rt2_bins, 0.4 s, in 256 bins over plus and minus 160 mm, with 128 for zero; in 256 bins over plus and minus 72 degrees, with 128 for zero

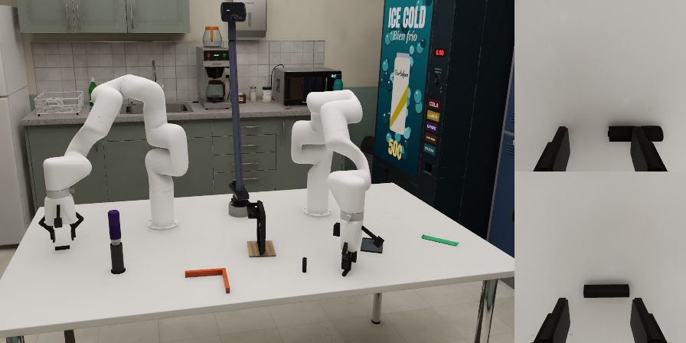R 217 -689 57, 0 0 -100, 5 -100 0, 56. L 584 257 36, 1 0 -100, 78 -63 1, 56. Camera 1999 -380 785, -94 21 -28, 22 98 0

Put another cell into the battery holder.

0 128 128 128 128 128 128 94 125 124 127 128 128 128 94
